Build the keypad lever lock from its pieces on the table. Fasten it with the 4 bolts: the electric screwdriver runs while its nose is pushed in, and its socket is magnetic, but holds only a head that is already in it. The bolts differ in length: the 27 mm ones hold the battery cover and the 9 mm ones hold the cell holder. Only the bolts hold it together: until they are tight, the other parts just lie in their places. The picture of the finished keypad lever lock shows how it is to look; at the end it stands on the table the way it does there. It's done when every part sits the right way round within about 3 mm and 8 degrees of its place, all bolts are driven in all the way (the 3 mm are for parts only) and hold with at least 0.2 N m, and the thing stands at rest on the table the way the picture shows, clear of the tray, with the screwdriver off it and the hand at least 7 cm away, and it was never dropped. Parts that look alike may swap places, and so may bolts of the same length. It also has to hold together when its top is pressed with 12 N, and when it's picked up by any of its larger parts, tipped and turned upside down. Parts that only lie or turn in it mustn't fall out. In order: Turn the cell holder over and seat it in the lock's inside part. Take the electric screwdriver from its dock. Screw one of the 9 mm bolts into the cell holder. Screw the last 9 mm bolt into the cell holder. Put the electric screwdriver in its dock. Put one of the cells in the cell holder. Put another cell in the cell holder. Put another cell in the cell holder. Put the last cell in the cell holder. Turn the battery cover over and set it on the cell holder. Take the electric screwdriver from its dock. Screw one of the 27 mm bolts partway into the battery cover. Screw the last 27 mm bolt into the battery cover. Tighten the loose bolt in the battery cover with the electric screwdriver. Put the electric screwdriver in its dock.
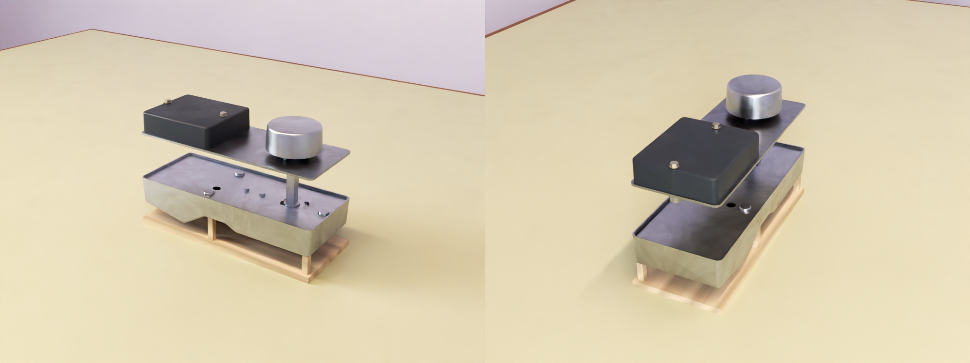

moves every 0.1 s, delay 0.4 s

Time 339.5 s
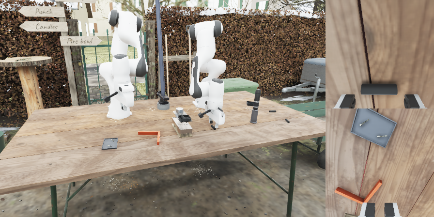C519 R447594519500600500447500585012e440475616 L584632553500600500478500597061e572489616

hold
hold
hold
hold
hold
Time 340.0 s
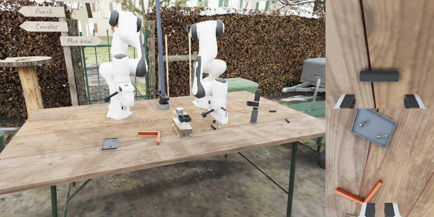C519 R447594519500600500447500585012e440475616 L587632554500600501478499598061e573489616

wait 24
L500500500500500500464
L499500500
L498500499
L495501498
L493502498
L492502498
L492501497
L493501498
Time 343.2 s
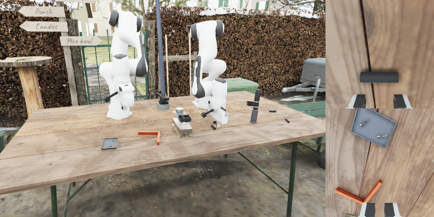C519 R447594519500600500447500585012e440475616 L587632554500600500478500597027e573489616

L495501499
L498501500
L499502500
Le496502499
L500502500
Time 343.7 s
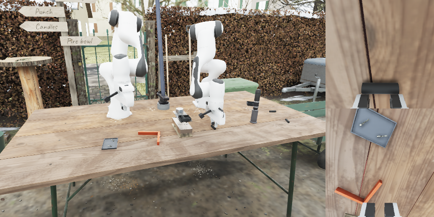C519 R447594519500600500447500585012e440475616 L583633553500600501478499597025e571490615

L499503500
L500504501
L499503501
L498502501
L497502500
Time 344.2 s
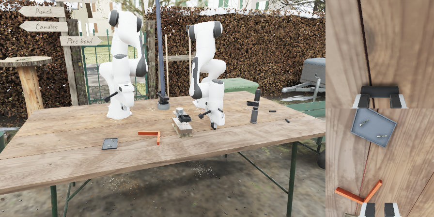C519 R447594519500600500447500585012e440475616 L582634553500600500478500597026e570491614

L496503500
L496503500
L496503499
L498502500
hold
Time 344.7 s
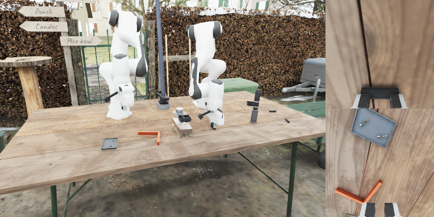C519 R447594519500600500447500585012e440475616 L581634553500600501478499597025e570491615

L500500500
L500499500
L500497500
L500496500500500500536
L501497500
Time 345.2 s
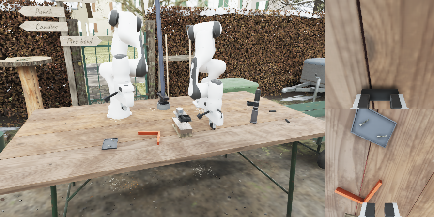C519 R447594519500600500447500585012e440475616 L580634552500600501478499597025e569491615

L503499501
L505499502
L507499502
L509499502
L510499502
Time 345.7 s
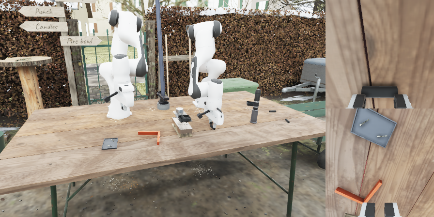C519 R447594519500600500447500585012e440475616 L581633553500600501478499597050e570490616

L508499502
L506499502
hold
L501500500
hold
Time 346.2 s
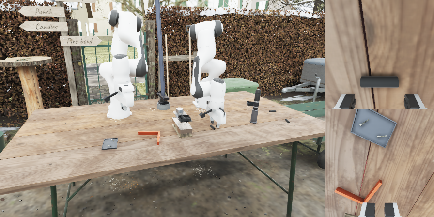C519 R447594519500600500447500585012e440475616 L585632554500600501478499597061e572489616

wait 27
L498501499
L496501498
L493502498
L492503498
L492503499
